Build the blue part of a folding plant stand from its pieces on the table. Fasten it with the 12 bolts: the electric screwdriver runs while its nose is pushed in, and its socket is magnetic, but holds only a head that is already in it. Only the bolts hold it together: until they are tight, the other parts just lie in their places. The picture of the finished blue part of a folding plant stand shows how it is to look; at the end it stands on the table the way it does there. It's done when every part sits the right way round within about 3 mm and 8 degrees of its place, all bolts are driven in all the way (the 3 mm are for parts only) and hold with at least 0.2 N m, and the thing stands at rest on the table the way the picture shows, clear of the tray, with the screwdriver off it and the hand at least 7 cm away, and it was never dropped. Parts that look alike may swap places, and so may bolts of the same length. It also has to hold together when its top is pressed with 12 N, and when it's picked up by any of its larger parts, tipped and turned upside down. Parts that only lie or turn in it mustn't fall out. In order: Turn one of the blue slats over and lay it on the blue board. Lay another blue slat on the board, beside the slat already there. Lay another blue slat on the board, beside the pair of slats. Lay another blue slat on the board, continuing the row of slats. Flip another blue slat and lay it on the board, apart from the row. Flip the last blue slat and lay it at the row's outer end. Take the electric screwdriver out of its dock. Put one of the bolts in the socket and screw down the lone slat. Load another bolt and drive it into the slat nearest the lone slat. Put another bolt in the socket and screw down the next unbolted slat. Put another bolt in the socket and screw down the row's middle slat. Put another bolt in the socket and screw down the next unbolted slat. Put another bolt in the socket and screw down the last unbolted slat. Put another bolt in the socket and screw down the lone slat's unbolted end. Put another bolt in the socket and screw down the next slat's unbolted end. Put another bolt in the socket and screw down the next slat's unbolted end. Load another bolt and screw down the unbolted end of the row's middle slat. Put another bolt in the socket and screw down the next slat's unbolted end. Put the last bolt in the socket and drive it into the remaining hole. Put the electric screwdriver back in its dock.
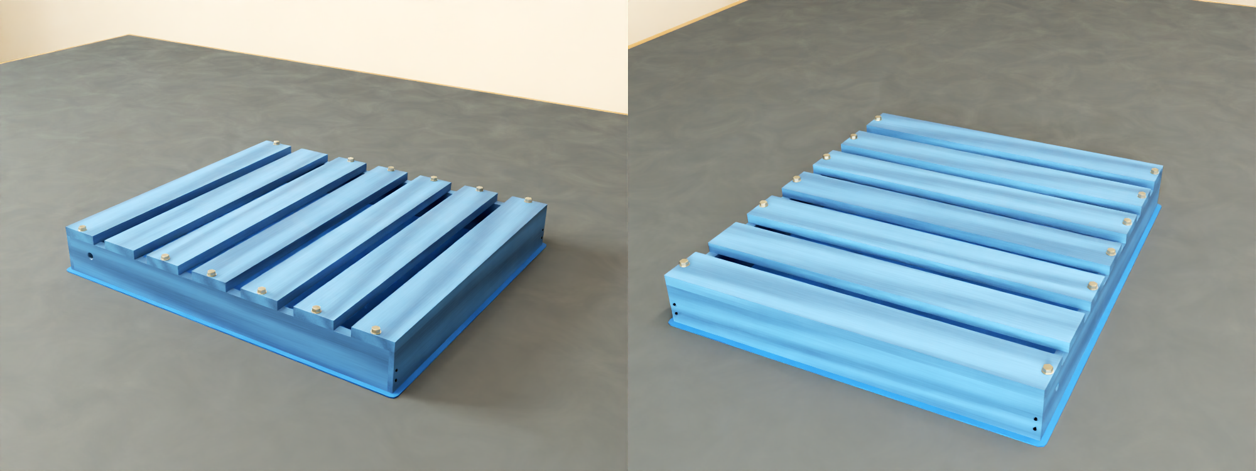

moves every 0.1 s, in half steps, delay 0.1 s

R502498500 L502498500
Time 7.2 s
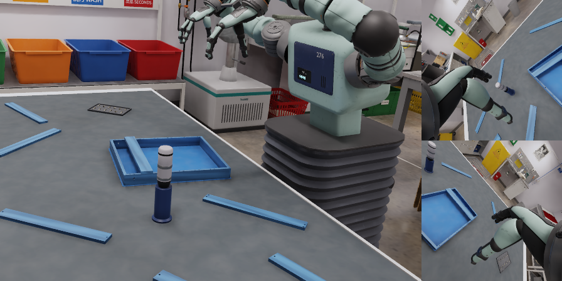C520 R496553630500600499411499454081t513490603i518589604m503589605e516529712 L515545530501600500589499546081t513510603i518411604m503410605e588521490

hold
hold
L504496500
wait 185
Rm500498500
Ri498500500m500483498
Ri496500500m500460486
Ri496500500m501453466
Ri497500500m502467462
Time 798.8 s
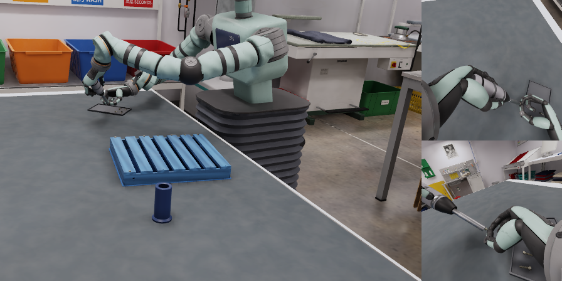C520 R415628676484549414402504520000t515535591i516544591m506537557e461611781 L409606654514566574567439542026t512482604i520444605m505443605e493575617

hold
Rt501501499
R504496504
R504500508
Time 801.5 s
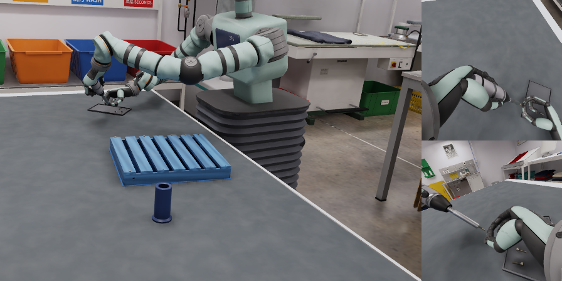C520 R416629679484549414402504520000t515535590i516543591m506537557e463611784 L409606654514566574567439542026t512482604i520444605m505443605e493575617

Li498513496
hold
L504494498
L504492494t504476493
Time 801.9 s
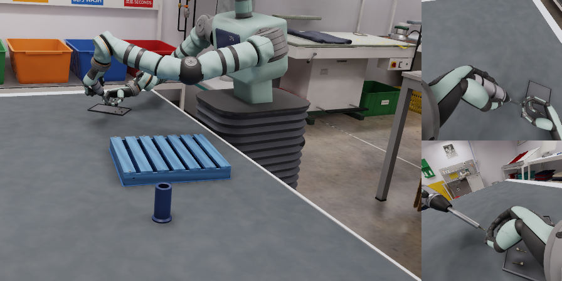C520 R416629679484549414402504520000t515535590i516543591m506537557e463611784 L409606654514566574567439542026t511482604i520444605m505443605e493575617

L508488486498502502500
L514484476494508506500
R504498500 L522482464492514510500
R504500502 L532480456490520512500
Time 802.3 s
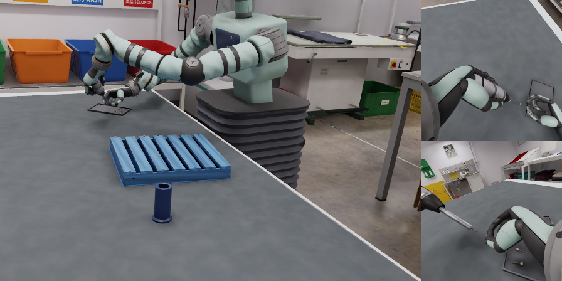C520 R416629680484549414402504520000t515535590i516543591m506537557e463611784 L411604649515569570572444540026t512482604i520444606m505443605e495575613

R510498494500496500500t500498500i500502500e492492498 L538480452486524514500
R516494480498490502500t498489502i498513502m499500502 L542480448486526514500
R522486458498484502500t498479501i497521501m499501503 L542480448486528514500
R526478436498480500500t498480501i498519500m500500502 L542482448484528516500
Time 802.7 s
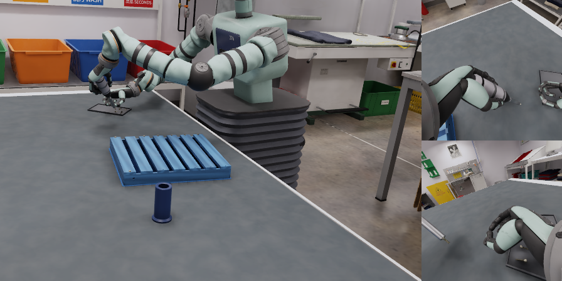C520 R419628675490548413401503513008t514525592i514555593m505537559e461610782 L420600637519579559585456530026t512482604i520444606m505443605e503577603

R533472422498476500500i499513499m500500502e462492450 L542480446484528516500e534512466
R535468416496474500500t499493499m500499503 L542480446484528514500
R535468414496474500500e460484438 L542480448484526514500
R537466414496474502500 L544480450484526516500
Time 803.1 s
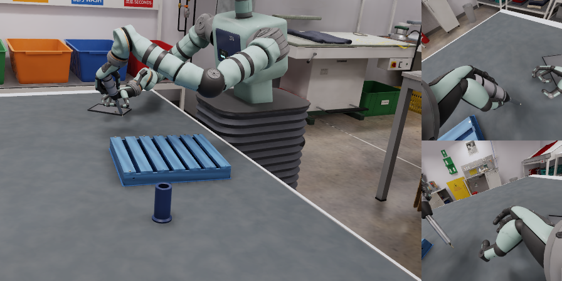C520 R426623656507546411400504494028t512512591i513567592m505537562e453609770 L429597625520588544594471517026t512482604i520444606m505443605e511579595

R537466414496474500500 L544480450486528516500t502475492
R535466414496474500500t501500500e463470428 L542480448486528514500
R535468412496472500500 L542480448484528514500
R535468412498472500500 L544480450484528516500
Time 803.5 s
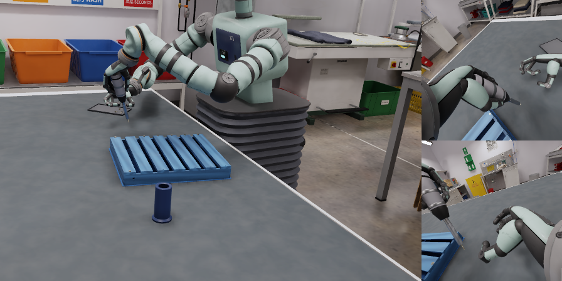C520 R434616637524543413403503474028t513511591i513568592m505537563e446603754 L438594613516594529599483499026t512482604i520444605m505443605e521580588

R535468412498474502500 L544480452484526516500
R535468412496474502500e477452418 L544480452484526516500
R535466414496474500500 L544480450484528514500
R537468416496474500500 L542480450484528514500
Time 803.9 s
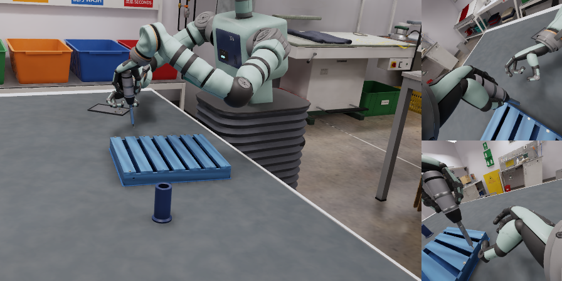C520 R443609614543541420412501453028t513511591i513568592m505537563e441594736 L449591600507599512597496477026t512482604i520444605m505443605e531581583

R535470422496476500500 L538480456486524514500e532510492
R528472432498478500500 L534482462488522512500
R520476450498484500500 L526486472490518508500
R514482468498490500500 L518490484494510506500
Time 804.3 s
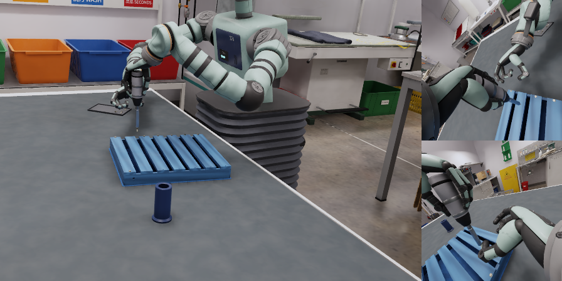C520 R449605601554540426419500441028t513511591i513568592m505537563e441581721 L455589592500600504593501464026t512482604i520444605m505443605e538582581

R506488486 L510492494496504502500
R502494498 L504494500498502500500
hold
hold
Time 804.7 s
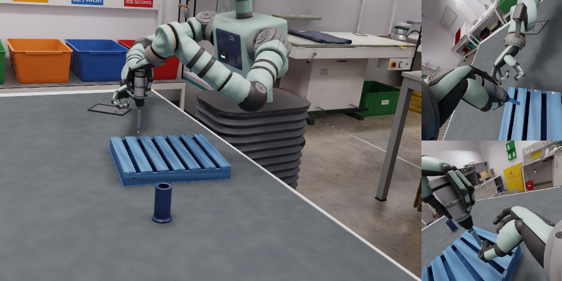C520 R450604599555539427420500440028t513511591i513568592m505537563e441579718 L456589591499600502592502462026t512482604i520444605m505443605e540582580

hold
B500502500
B500509500
B501522500
B501536500
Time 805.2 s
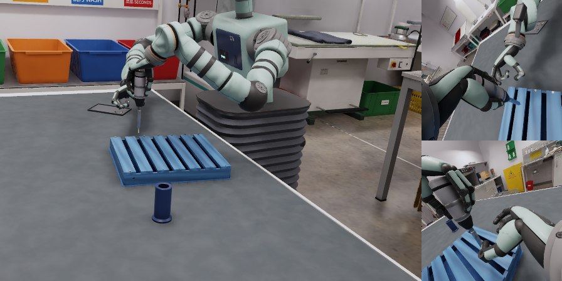C520 R451604597556539427420500440028t513511591i513568592m505537563e443579714 L457588589500600502592501462026t512482604i520444605m505443605e542582576

B501547500
B502554500
B502558500
B501558500
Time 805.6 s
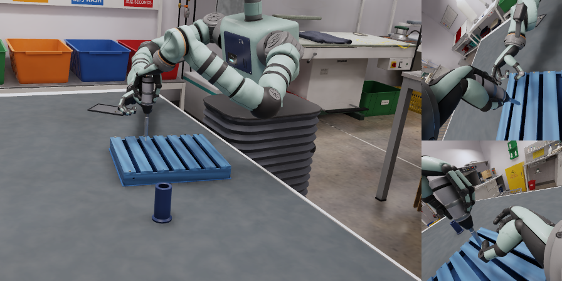C520 R461604577555540427420500440028t513511591i513568592m505537563e453579693 L467589568499600502592502462026t512482604i520444605m505443605e552582555

B501554500
B502547500
B501538500
B501525500
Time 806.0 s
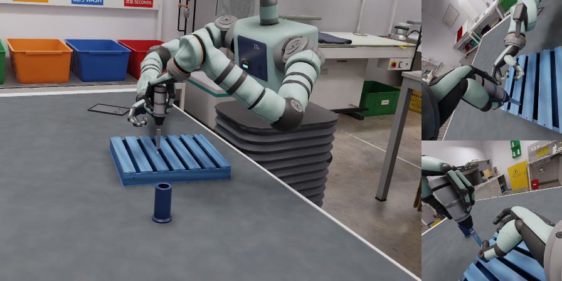C520 R471604556555540427420500440028t513511591i513568592m505537563e463579675 L477589548499600502592502462026t512482604i520444605m505443605e561582537

Lt503475493 B501511500
hold
hold
Lt503475492
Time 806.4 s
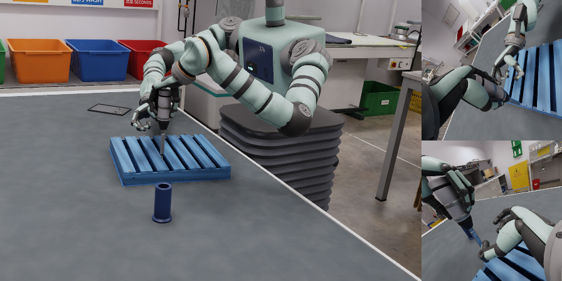C520 R472604553555539427420500440028t513511591i513568592m505537563e464579672 L478588545499600502592501462026t512482604i520444606m505443605e562582534

hold
hold
hold
hold
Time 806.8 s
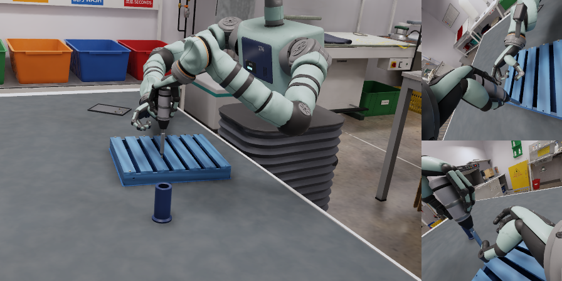C520 R473604552555540427420500440028t513511591i513568592m505537563e464579671 L479589544499600502592502462026t512482604i520444606m505443605e562582534

hold
hold
hold
hold
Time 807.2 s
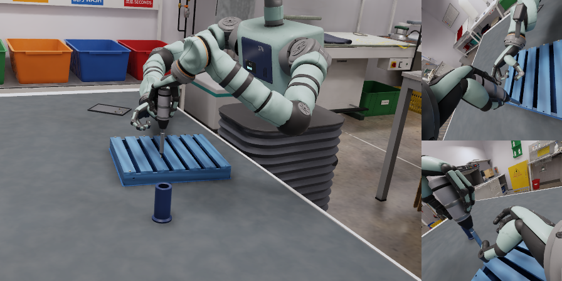C520 R472604553555539427420500440028t513511591i513568592m505537563e464579672 L479588544499600502592501462026t512482604i520444606m505443605e562582534

hold
L502498504
R504496506 L502504506
R506496508 L504512508
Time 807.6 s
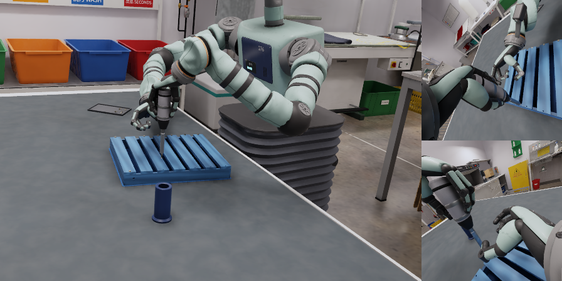C520 R472604553555539427420500440028t513511591i513568592m505537563e464579672 L479589544499600502592501462026t512482604i520444606m505443605e563583534

R506496508 L506516508
R506496506 L506516506498502500500
R506496506500502502500 L504514506
L502508506
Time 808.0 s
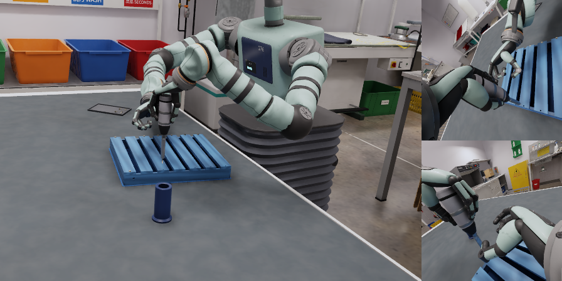C520 R473604553555540427420500440028t513511591i513568592m505537563e464581673 L480594545499600502592501461026t512482604i520444606m505443605e564586535

hold
R502496504 L500496504
hold
hold
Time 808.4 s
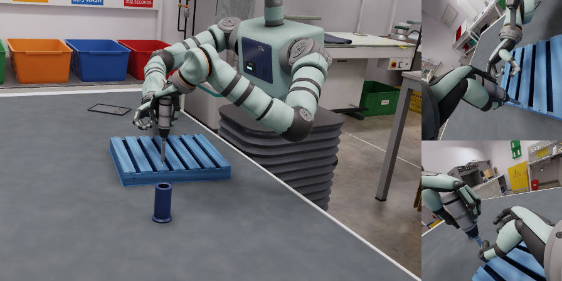C520 R473604554554540426420499440028t513511591i513568592m505537563e464581673 L479595545499600502592501461026t512482604i520444606m505443605e564586535

hold
hold
hold
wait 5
L504496502
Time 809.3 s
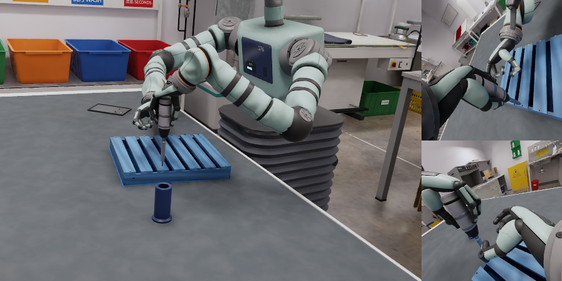C520 R473604554554540426420499440028t513511591i513568592m505537563e464581673 L479595545499600502592501461026t512482604i520444606m505443605e564586535

L506500502
L506502502t502476492
L504502500
L504502500
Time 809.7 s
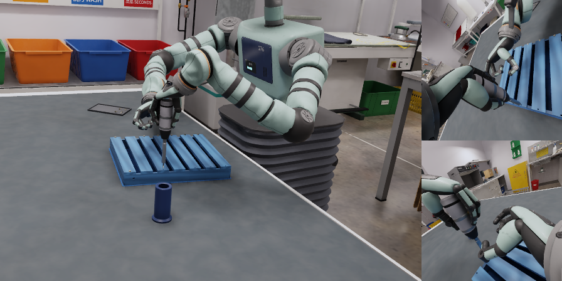C520 R474604554554540426420499440028t513511591i513568592m505537563e464581673 L480596545499600502592501461026t512482604i520444606m505443605e565587535

hold
hold
hold
hold
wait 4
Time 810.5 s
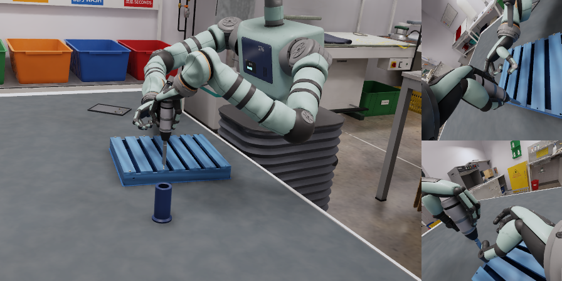C520 R473604554554540426420499440028t513511591i513568592m505537563e464581673 L480597545499600502592501461026t512482604i520444606m505443605e566587535

L500494504
hold
hold
hold
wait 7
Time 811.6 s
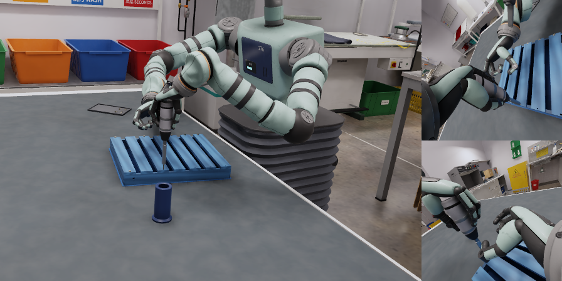C520 R473604554554540426420499440028t513511591i513568592m505537563e464581673 L480597545499600502592501461026t512482604i520444606m505443605e565587535

L500500504
L498502504
L500500502
L502496502
hold
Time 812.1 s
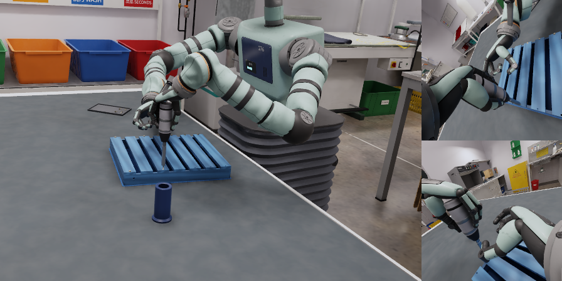C520 R473604554554540426420499440028t513511591i513568592m505537563e464581673 L480598545499600502592501461026t512482604i520444606m505443605e565588536

L502494504
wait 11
R504496502
R508498496 L502496502
R514504490 L502498502t501476493
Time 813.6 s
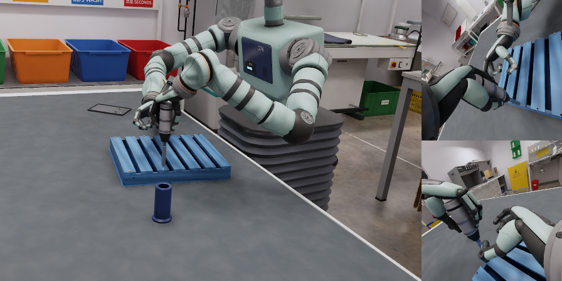C520 R474604553554540426420499440028t513511591i513568592m505537563e465581672 L480598545499600502592501461026t512482604i520444606m505443605e566588536

R520508480 L502498502
R526510474 L502498504500500502500
R528512472 L502500504
R524510476
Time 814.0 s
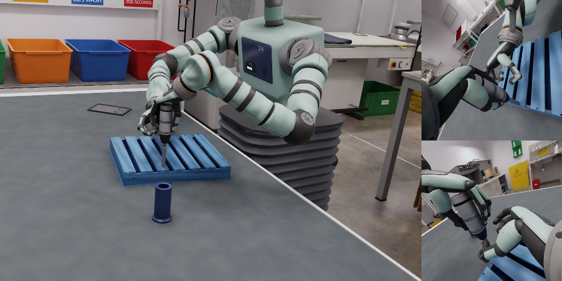C520 R479607547555540426420500440028t513511591i513568592m505537563e470584666 L480599545499600502592502461026t512482604i520444605m505443605e566589536

R518506482 L502498502t502475492
R512504488
R508502494
R506498498 L502494504
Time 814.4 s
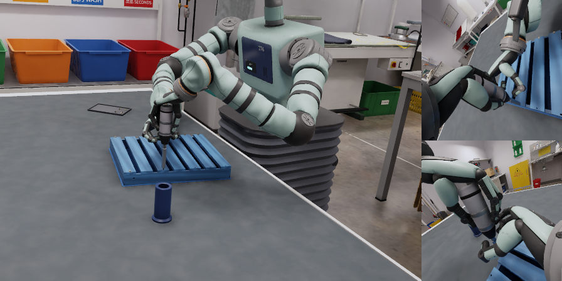C520 R482609543555540426420500440028t513511591i513568592m505537563e473585663 L480600545499600502592502461026t511482604i520444605m505443605e566589536

hold
hold
Rt500505500i500495500 Lt503475493
Rt500506500
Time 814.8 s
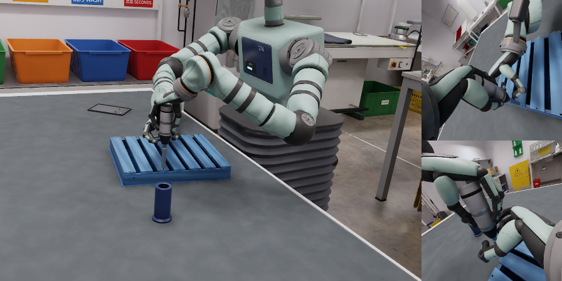C520 R482609543554540426420499440027t513512591i513567592m505537562e473585662 L480599545499600502592502461026t511482604i520444605m505443605e566589536

Ri500495500
Ri501495500 Lt503475492
Ri501495500
Ri501495500
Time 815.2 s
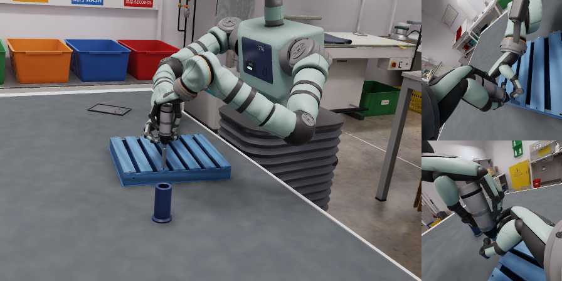C520 R482609543554540426420499441018t513517591i514560592m505537562e473585662 L480599545499600502592502461026t511482604i520444605m505443605e566589536

Rt501502500i501495500
Rt501504500i500495500 Lt504475492
Ri500500499
Rt501504499
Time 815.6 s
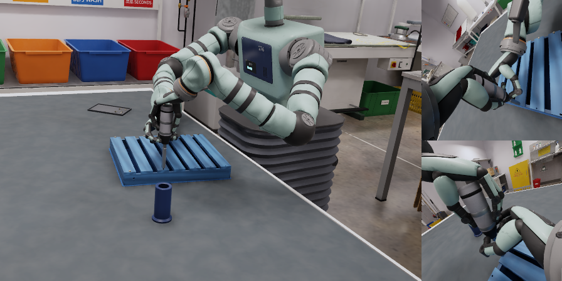C520 R482609543554540426420499441014t514520591i514557592m505537562e473585662 L480599545499600502592502461026t512482604i520444605m505443605e566589536

Rt500500499i500497499
Rt500505498i501490497m500500498
Rt501511496i503486494m500500497 Lt502475492
Rt501514495i503485493
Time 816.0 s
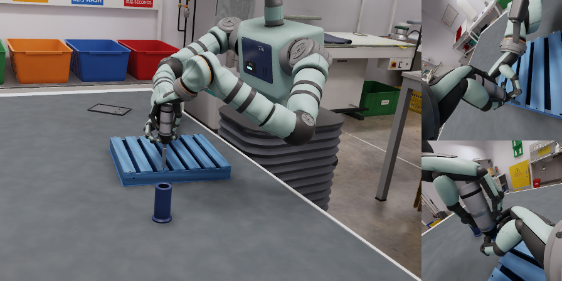C520 R482609543554540426420500440011t514522590i515555591m505537560e473585662 L480599545499600502592502461026t513482604i520444606m505443605e566589536

Rt502514495i503485493m500500497 L502496502
hold
Rm500500497
Ri500485492
Rm500500497
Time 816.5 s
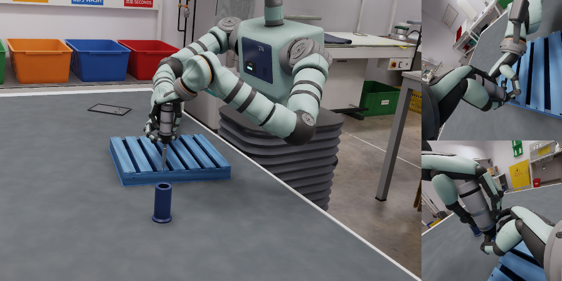C520 R482610543554540426420500441010t515523590i518555592m505537557e473585662 L481599545498600502592502461026t513482604i520444606m505443605e566589536

hold
Rm500500498
R502494504500500500500t502513494m500501498
L500498504t501480494i498511497m500510496
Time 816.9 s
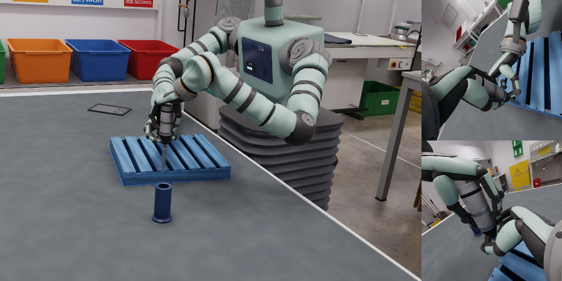C520 R482609543554540426420500440010t514523590i515555592m505537554e473585662 L481599545498600502592502461026t512482604i520444606m505443605e566589536

L500498504500498500500t500492499i499504499m500504499
Lt500501500i500499500m500499500
Rm500500499 L502498502500500500500t500501500i500499500
Lt500501500i500498500m500498500
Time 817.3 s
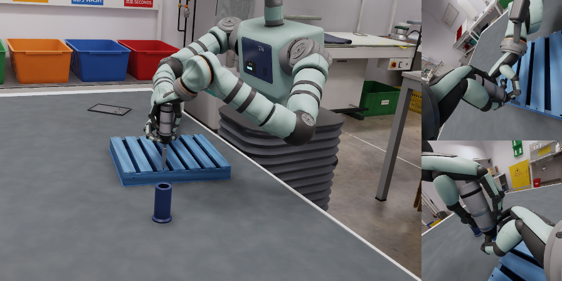C520 R482609543555540426420500440011t514523590i515555592m505538553e473585662 L480599545498600502592502462029t512484605i520443606m505442605e566589536

Lt500502500i500498500m500498500
Lt500504500i500494500m500495500
Lm500495500
Lt501501500m500497500
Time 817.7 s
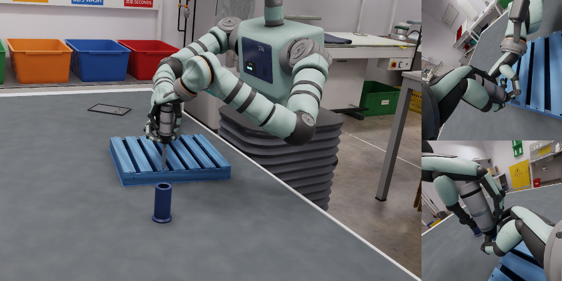C520 R482609543555540426420500440011t514523590i515555592m505538552e473585662 L480599545498600502592502461037t512487605i520437606m505437605e566589536

Lt501499500
Lm501500500
L502494504t500498500
hold
L502494504496500498500
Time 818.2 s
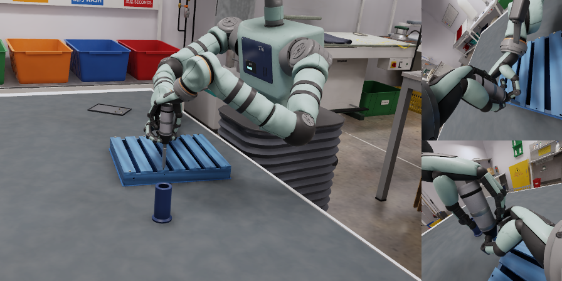C520 R482609543555540426420500440011t514523590i515555592m505538552e473585662 L481599545498600502592502461037t513486605i520436606m506437605e567589536

R502496504 L502496504494500498500
L502498504
L502500502
R502498504 L502504502
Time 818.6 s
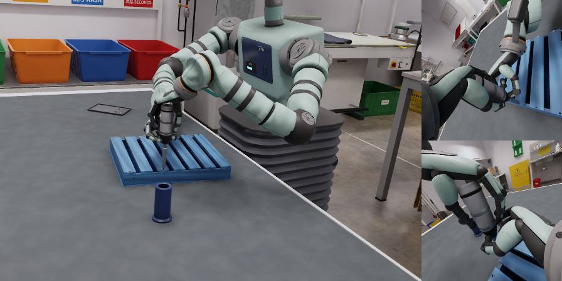C520 R482609543554540426420500440011t514523590i515555592m505538552e473585662 L481599545499600500592500461037t513485605i520436606m506437605e566589536

R502500504 L502506502
R500500504 L500506502
R500502502 L500508502
R500502502
